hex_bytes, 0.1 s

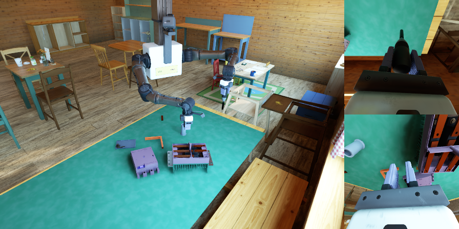R 105 805 1144, 0 100 -1, 15 -1 -99, 21. L 408 678 1425, 0 100 0, 78 0 62, 37. Base. Camera 1024, 0 53 85, 100 0 0

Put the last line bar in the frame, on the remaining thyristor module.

800800800800800800C7B800800800800800800FEA6D577B830
